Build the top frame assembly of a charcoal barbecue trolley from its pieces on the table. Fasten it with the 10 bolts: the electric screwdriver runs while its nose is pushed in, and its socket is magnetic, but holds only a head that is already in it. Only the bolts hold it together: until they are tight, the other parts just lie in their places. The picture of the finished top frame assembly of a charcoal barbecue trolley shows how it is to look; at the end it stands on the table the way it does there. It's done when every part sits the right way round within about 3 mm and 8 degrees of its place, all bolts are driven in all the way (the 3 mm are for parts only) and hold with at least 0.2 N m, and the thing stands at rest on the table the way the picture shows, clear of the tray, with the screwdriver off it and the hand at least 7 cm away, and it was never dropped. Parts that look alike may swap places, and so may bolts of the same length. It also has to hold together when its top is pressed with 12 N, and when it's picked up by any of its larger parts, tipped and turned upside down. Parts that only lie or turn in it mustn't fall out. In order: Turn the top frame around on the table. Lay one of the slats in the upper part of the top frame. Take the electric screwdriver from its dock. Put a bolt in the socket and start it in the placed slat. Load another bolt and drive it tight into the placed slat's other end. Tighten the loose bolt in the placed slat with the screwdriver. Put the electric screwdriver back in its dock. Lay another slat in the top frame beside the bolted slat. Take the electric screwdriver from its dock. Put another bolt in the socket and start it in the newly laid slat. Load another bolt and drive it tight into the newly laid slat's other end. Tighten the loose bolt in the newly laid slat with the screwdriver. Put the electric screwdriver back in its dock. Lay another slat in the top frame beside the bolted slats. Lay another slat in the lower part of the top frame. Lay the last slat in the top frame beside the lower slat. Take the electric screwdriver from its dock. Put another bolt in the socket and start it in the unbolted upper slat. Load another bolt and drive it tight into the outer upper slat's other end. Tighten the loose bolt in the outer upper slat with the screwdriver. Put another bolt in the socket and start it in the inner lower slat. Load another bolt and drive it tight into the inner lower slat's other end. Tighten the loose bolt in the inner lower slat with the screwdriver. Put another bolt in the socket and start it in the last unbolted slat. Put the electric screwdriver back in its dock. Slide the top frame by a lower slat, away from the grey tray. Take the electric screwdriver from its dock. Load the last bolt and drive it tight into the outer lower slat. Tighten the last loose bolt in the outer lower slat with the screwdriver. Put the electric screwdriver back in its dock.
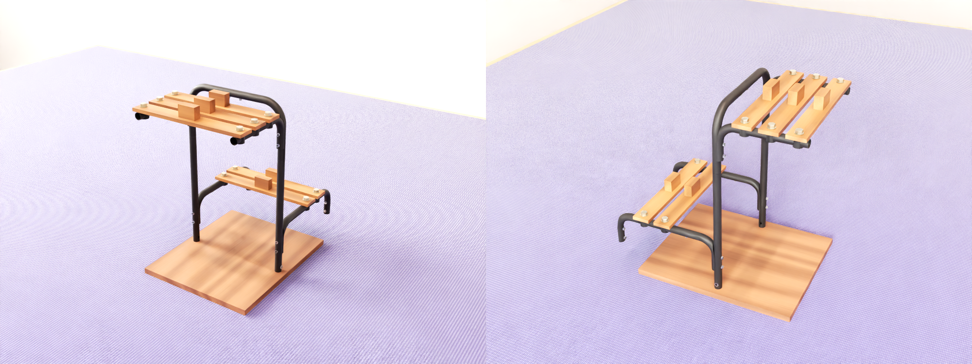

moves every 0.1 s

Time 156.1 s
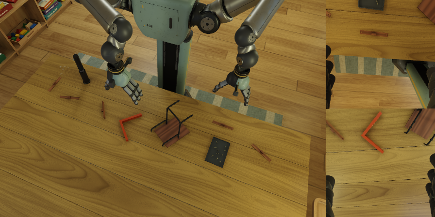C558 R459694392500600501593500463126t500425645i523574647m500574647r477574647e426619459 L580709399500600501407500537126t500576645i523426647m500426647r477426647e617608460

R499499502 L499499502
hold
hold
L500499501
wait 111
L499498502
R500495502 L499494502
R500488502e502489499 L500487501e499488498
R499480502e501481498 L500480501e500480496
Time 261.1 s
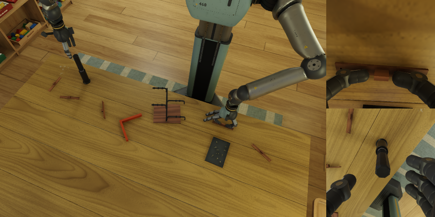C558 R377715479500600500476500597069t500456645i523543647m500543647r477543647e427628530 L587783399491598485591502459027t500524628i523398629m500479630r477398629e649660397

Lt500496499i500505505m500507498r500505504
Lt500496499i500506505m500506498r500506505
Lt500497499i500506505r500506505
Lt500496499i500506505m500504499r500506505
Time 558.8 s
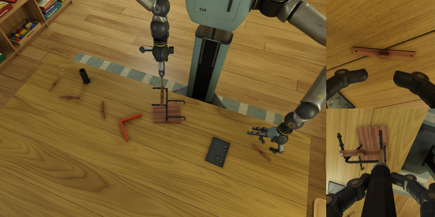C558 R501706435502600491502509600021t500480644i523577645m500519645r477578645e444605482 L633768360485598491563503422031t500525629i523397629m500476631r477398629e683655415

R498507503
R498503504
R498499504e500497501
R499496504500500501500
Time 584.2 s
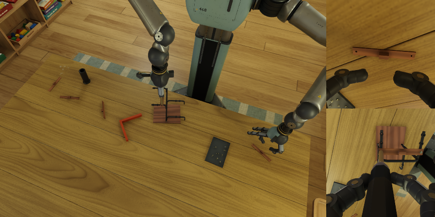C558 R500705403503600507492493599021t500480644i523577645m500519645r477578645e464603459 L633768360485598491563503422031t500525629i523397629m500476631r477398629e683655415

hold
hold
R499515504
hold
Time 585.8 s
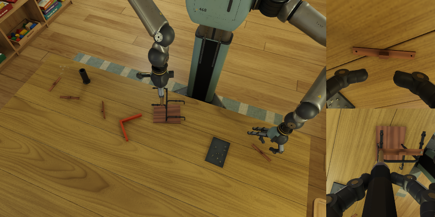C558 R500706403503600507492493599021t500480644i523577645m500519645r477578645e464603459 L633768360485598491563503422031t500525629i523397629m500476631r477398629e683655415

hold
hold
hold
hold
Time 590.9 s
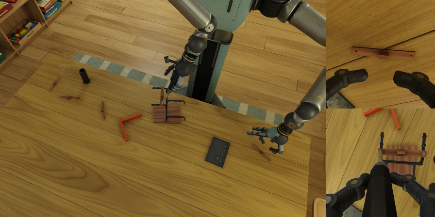C558 R514707413460589479488517598021t500479644i523577645m500518645r477578645e491595450 L633768360485598491563503422031t500525629i523397629m500476631r477398629e683655415

R500495503500500500500e510490504
R500491503
R501487502e503491506
R501486502
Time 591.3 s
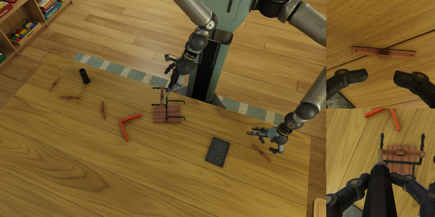C558 R514704413460589479488517598021t500479644i523577645m500518645r477578645e494591452 L633768360485598491563503422031t500525629i523397629m500476631r477398629e683655415

R501489502
R500493502
R499496501
hold
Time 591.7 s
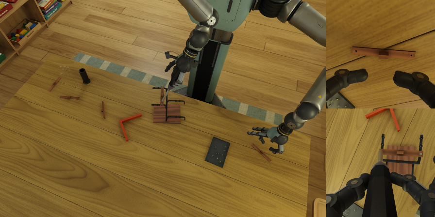C558 R515701413460589479488517598021t500479644i523577645m500518645r477578645e493589454 L633768360485598491563503422031t500525629i523397629m500476631r477398629e683655415

hold
hold
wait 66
R499497503 L500497501
R495494505500500499500 L500493501
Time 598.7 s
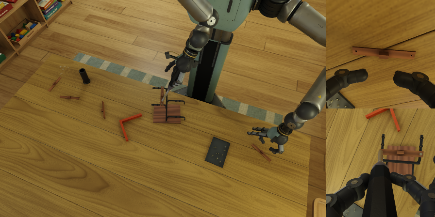C558 R515701413460589479488517598021t500479644i523577645m500518645r477578645e493589454 L633768360485598491563503422031t500525629i523397629m500476631r477398629e683655415

R489491509501500498500 L500488502
R479486514502500496500 L499482502
R470484520502500494500 L498480501
R462487524503500493500e452493535 L499483501
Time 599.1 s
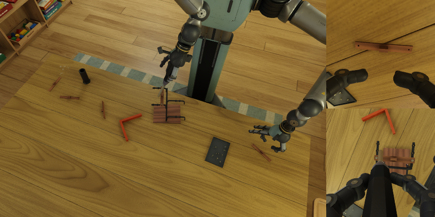C558 R507697418465592481489516598021t500479644i523577645m500518645r477578645e481586462 L633762360485598491563503422031t500525629i523397629m500476631r477398629e685653416

R457493526504500492500 L499487501
R458500525504500492500
R460508524504500492500 L500498501
R460514524504500493500e451526535
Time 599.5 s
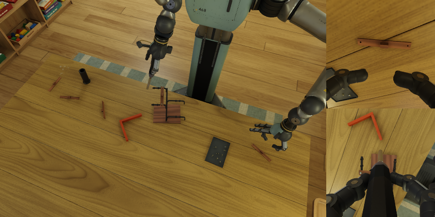C558 R489697429477596487490511599021t500479644i523577645m500518645r477578645e458589479 L633758360485598491563503422031t500525629i523397629m500476631r477398629e686652417

R461517525504500493500
R461517527504501493500
R461517528504501492500e461539543
R460517527504500492500
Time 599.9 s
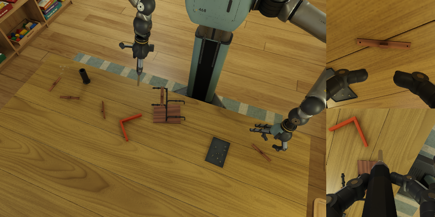C558 R472705440488599493492506599021t500479644i523577645m500518645r477578645e439603497 L633759360485598491563503422031t500525629i523397629m500476631r477398629e686652417

R460517524504500493500
R464516520503500494500
R470515517503500495500
R479510512502500497500m500471486
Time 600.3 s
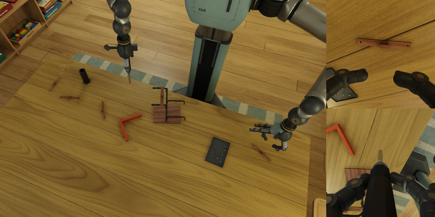C558 R456713448498600498492502600021t500479644i523577645m500518645r477578645e430616513 L633758360485598491563503422031t500525629i523397629m500476631r477398629e686652417

R487505508501500498500e496513509
R495500504
hold
hold
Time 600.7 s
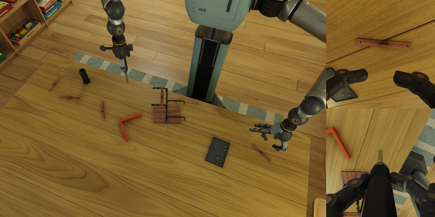C558 R453714450500600499492501600021t500479644i523577645m500518645r477578645e429620517 L633758360485598491563503422031t500525629i523397629m500476631r477398629e686651417

hold
hold
hold
hold
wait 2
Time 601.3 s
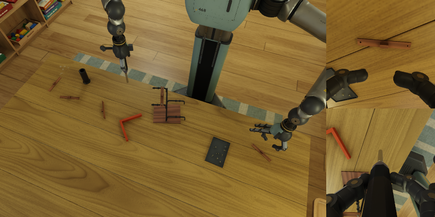C558 R453714450500600499492501600021t500479644i523577645m500518645r477578645e429619517 L633758360485598491563503422031t500525629i523397629m500476631r477398629e686652417

B500496500
B500488500
R499499502 B500477500
B499465500
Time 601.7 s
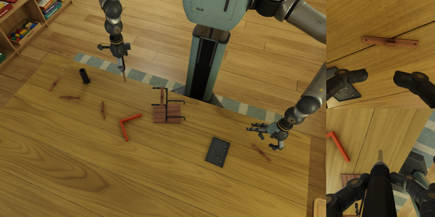C558 R448714452500600499492501600021t500479644i523577645m500518645r477578645e424619518 L628759362484598491563503422031t500525629i523397629m500476631r477398629e681651419

B499456500
B499448499
B499441499
B499436500
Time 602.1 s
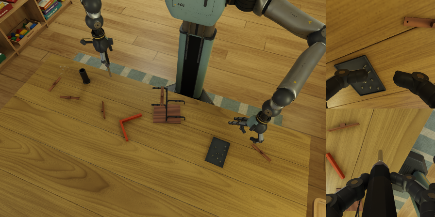C558 R425714462500600499492501600021t500479644i523577645m500518645r477578645e404620527 L605758371485598491563503422031t500525629i523397629m500476631r477398629e661651427

B499434500
B499435500
B499435499
B499437500
